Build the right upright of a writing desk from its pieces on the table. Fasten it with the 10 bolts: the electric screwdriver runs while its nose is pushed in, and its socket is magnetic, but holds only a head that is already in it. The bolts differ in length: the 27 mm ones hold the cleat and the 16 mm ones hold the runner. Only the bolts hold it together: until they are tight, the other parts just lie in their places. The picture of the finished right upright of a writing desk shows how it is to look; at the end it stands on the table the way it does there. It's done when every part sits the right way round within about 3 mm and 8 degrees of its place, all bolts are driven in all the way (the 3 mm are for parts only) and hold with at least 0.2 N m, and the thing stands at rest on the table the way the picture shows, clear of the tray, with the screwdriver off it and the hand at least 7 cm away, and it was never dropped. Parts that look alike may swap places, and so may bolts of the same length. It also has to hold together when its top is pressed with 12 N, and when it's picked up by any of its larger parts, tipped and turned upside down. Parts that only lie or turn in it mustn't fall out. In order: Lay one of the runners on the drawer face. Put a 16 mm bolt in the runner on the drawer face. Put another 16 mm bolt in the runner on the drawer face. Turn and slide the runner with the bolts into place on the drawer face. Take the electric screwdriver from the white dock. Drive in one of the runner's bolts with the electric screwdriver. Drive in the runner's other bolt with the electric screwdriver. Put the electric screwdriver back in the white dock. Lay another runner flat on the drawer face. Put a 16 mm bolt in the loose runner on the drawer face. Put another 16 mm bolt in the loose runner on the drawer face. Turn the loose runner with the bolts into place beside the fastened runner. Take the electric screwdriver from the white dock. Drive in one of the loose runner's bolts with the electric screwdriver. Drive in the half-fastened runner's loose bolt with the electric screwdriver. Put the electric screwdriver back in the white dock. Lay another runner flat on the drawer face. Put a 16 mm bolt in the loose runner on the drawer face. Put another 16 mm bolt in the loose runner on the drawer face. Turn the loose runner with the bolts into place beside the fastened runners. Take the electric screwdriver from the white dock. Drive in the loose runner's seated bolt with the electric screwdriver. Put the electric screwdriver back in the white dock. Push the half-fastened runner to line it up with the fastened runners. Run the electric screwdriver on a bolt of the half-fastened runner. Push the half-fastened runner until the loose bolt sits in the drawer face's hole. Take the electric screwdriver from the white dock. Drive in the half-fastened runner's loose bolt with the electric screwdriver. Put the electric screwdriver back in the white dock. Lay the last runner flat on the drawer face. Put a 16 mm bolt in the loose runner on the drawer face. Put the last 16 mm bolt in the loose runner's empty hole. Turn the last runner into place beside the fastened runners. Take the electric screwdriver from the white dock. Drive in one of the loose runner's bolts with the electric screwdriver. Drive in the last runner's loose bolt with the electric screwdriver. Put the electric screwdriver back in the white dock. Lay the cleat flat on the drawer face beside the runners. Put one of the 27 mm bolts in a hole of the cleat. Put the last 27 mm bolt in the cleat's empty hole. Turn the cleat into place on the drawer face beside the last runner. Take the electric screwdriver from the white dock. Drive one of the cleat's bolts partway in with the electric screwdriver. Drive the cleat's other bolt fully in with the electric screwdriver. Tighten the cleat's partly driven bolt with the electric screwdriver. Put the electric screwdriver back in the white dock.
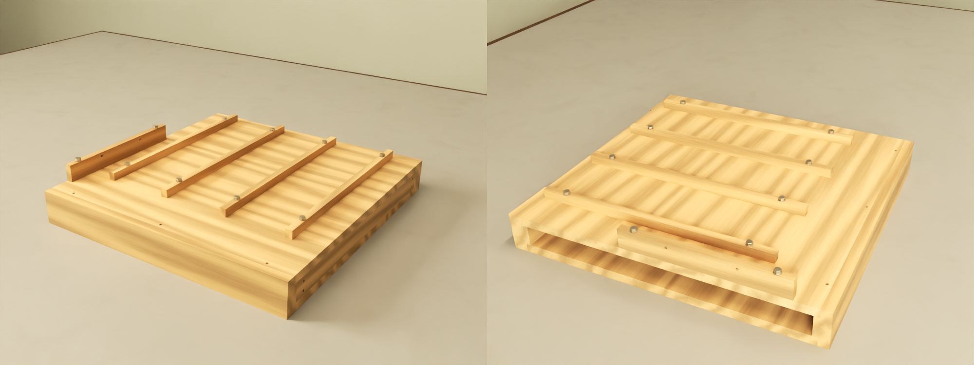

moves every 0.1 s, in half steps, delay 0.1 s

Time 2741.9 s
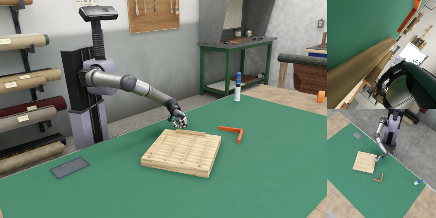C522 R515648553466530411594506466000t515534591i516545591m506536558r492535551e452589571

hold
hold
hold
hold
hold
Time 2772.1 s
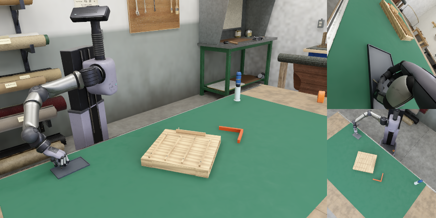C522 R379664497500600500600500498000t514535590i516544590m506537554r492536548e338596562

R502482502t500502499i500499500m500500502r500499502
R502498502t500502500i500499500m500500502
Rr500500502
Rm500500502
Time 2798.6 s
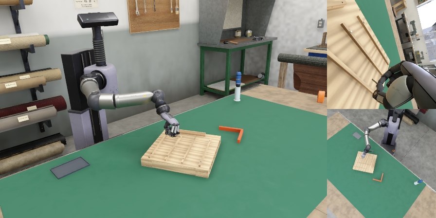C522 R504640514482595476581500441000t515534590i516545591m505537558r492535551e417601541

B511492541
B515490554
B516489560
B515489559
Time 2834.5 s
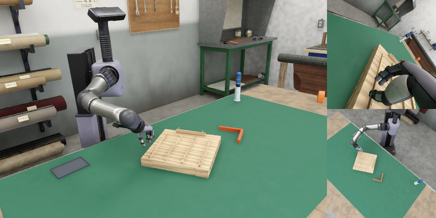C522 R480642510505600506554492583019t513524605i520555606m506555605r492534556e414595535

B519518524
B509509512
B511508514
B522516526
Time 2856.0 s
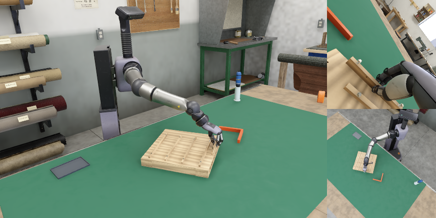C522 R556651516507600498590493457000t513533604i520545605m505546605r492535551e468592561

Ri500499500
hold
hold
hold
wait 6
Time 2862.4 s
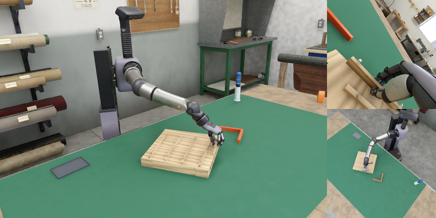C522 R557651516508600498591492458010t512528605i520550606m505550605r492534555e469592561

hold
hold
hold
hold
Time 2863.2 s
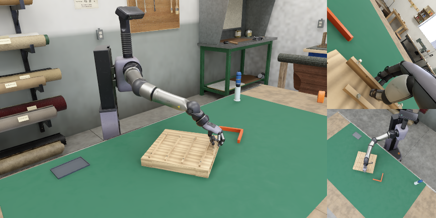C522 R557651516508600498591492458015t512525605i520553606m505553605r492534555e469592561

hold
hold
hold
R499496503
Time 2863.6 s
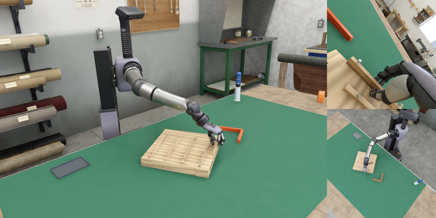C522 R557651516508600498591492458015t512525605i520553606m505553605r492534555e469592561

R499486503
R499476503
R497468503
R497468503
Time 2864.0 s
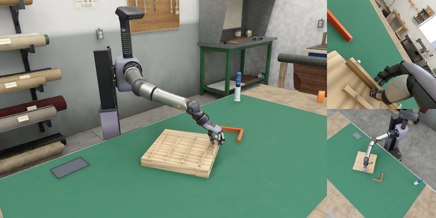C522 R557650516508600498591492458015t512525605i520553606m505553605r492534555e468592561

R497476503
hold
R499492503
hold
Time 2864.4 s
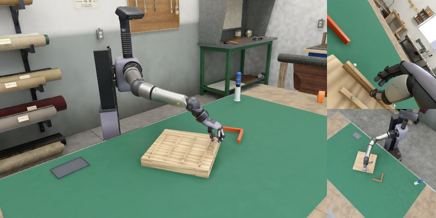C522 R557646516508600498591492458015t512525605i520553606m505553605r492534555e467592560

hold
hold
hold
hold
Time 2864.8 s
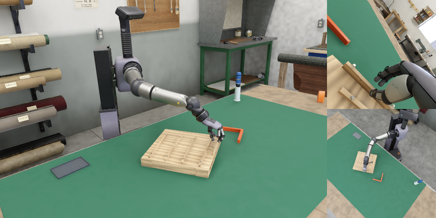C522 R557645516508600498591492458015t512525605i520553606m505553605r492534555e467592560

hold
hold
hold
hold
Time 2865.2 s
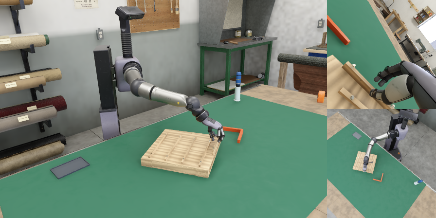C522 R557645516508600498591492458015t512525605i520553606m505553605r492534555e467592560

hold
hold
hold
hold
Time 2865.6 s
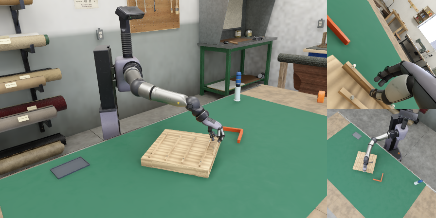C522 R557646516508600498591492458015t512525605i520553606m505553605r492534555e467592560

hold
hold
hold
hold
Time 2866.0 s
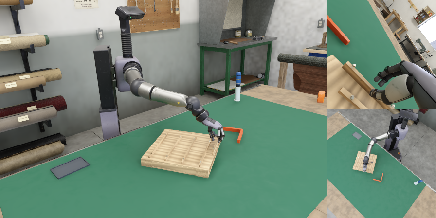C522 R557646516508600498591492458015t512525605i520553606m505553605r492534555e467592560

hold
hold
hold
hold
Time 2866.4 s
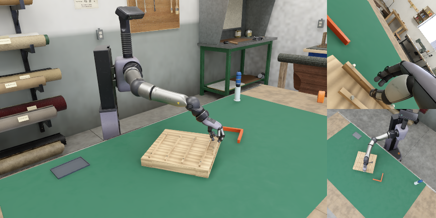C522 R557646516508600498591492458015t512525605i520553606m505553605r492534555e467592560

hold
hold
hold
hold
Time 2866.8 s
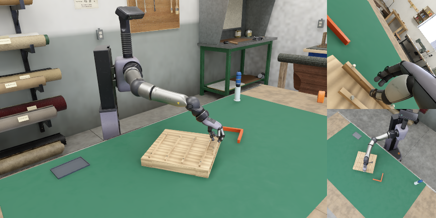C522 R557646516508600498591492458015t512525605i520553606m505553605r492534555e467592560

hold
hold
hold
hold
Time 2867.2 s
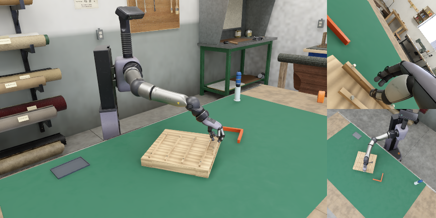C522 R557646516508600498591492458015t512525605i520553606m505553605r492534555e467592560

hold
hold
hold
hold
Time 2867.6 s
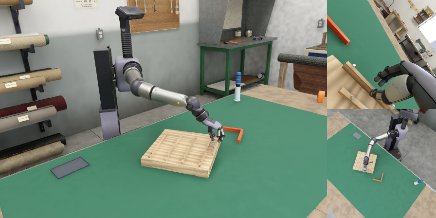C522 R557646516508600498591492458015t512525605i520553606m505553605r492534555e467592560

hold
hold
hold
hold
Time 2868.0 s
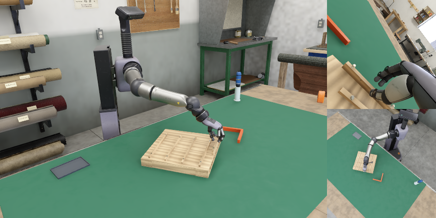C522 R557646516508600498591492458015t512525605i520553606m505553605r492534555e467592560

hold
hold
hold
hold
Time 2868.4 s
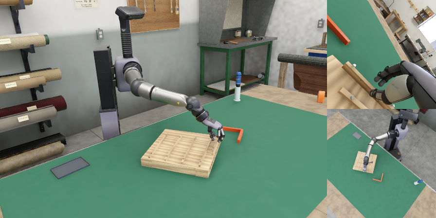C522 R557646516508600498591492458015t512525605i520553606m505553605r492534555e467592560

hold
hold
hold
hold
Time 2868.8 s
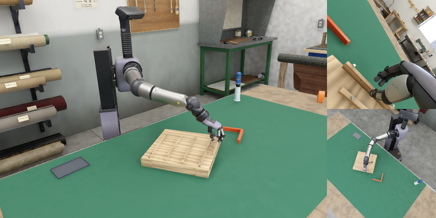C522 R557646516508600498591492458015t512525605i520553606m505553605r492534555e467592560

hold
hold
hold
hold
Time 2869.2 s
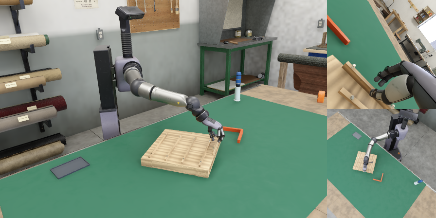C522 R557646516508600498591492458015t512525605i520553606m505553605r492534555e467592560

hold
hold
hold
hold
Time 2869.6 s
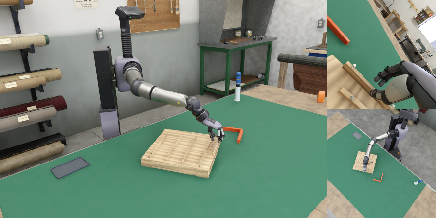C522 R557646516508600498591492458015t512525605i520553606m505553605r492534555e467592560

hold
hold
hold
hold
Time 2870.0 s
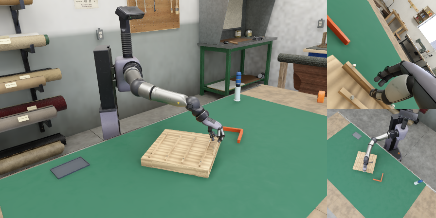C522 R557646516508600498591492458015t512525605i520553606m505553605r492534555e467592560

hold
hold
hold
hold
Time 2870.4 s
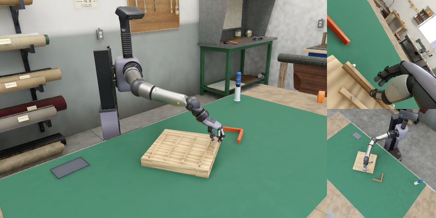C522 R557646516508600498591492458015t512525605i520553606m505553605r492534555e467592560

hold
hold
hold
hold
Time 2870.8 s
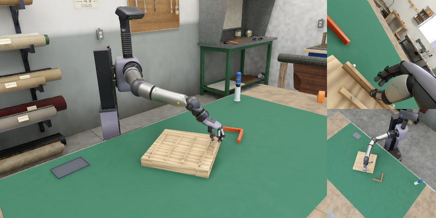C522 R557646516508600498591492458015t512525605i520553606m505553605r492534555e467592560

hold
hold
hold
hold
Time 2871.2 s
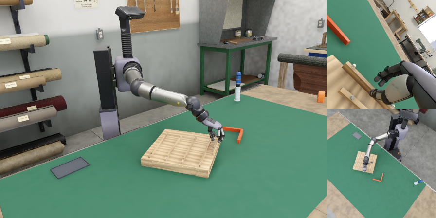C522 R557646516508600498591492458015t512525605i520553606m505553605r492534555e467592560

hold
hold
hold
hold
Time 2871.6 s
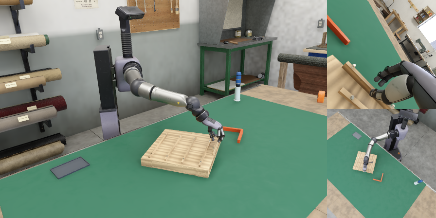C522 R557646516508600498591492458015t512525605i520553606m505553605r492534555e467592560

hold
hold
hold
hold
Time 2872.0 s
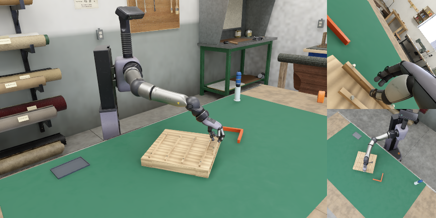C522 R557646516508600498591492458015t512525605i520553606m505553605r492534555e467592560

hold
hold
hold
hold
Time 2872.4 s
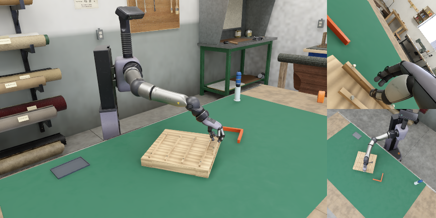C522 R557646516508600498591492458015t512525605i520553606m505553605r492534555e467592560

hold
hold
hold
hold
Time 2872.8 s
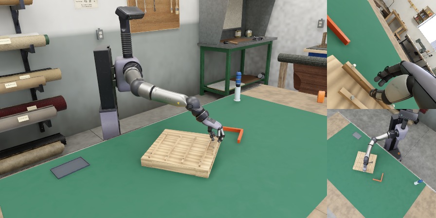C522 R557646516508600498591492458015t512525605i520553606m505553605r492534555e467592560

hold
hold
hold
hold
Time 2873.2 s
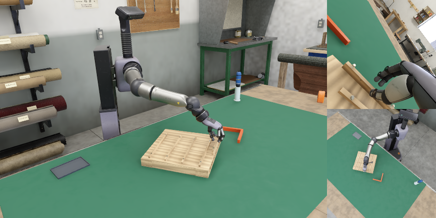C522 R557646516508600498591492458015t512525605i520553606m505553605r492534555e467592560

hold
hold
hold
hold
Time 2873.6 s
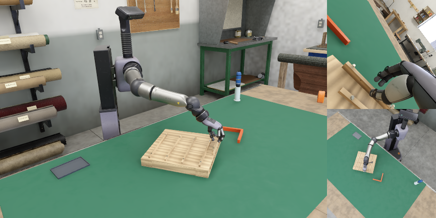C522 R557646516508600498591492458015t512525605i520553606m505553605r492534555e467592560

hold
hold
hold
hold
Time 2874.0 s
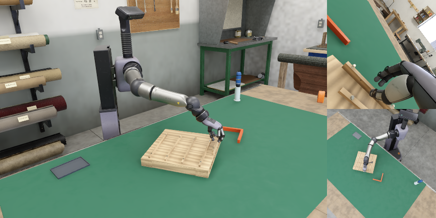C522 R557646516508600498591492458015t512525605i520553606m505553605r492534555e467592560

hold
hold
hold
hold
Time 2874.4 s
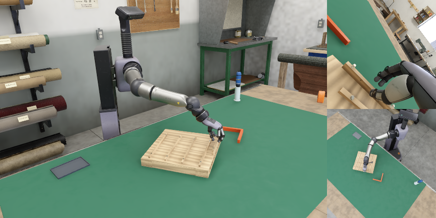C522 R557646516508600498591492458015t512525605i520553606m505553605r492534555e467592560

hold
hold
hold
hold
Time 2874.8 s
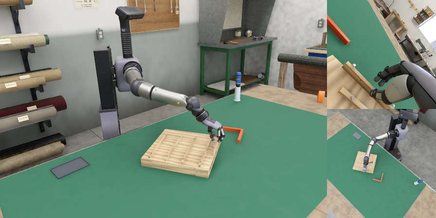C522 R557646516508600498591492458015t512525605i520553606m505553605r492534555e467592560

hold
hold
hold
hold
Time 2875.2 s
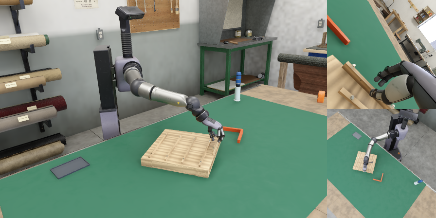C522 R557646516508600498591492458015t512525605i520553606m505553605r492534555e467592560

hold
hold
hold
hold
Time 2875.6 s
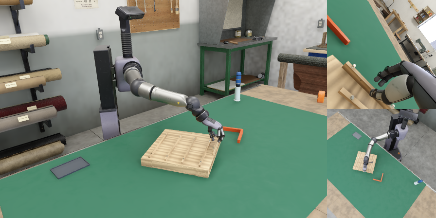C522 R557646516508600498591492458015t512525605i520553606m505553605r492534555e467592560

hold
hold
hold
hold
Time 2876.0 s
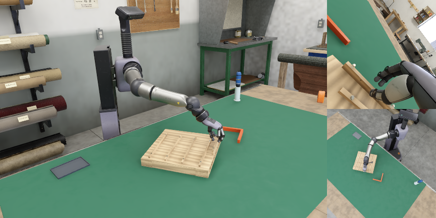C522 R557646516508600498591492458015t512525605i520553606m505553605r492534555e467592560

hold
hold
hold
hold
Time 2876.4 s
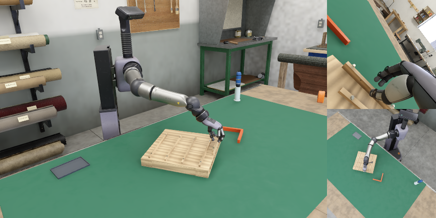C522 R557646516508600498591492458015t512525605i520553606m505553605r492534555e467592560

hold
hold
hold
hold
